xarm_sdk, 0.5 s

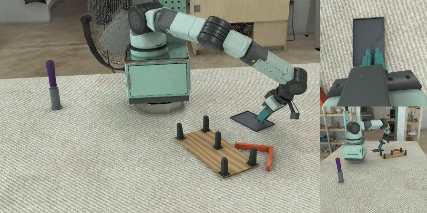R 225 393 33, -45 -38 -81, -66 75 1, 11. Camera 1819 -7 840, -91 0 -42, 3 100 -4
arm.set_servo_cartesian([224.9, 393.1, 32.9, 179.3, -36.0, -138.6])
arm.set_gripper_position(100)

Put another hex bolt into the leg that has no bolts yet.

arm.set_servo_cartesian([228.2, 395.6, 25.0, 179.1, -50.6, -138.5])
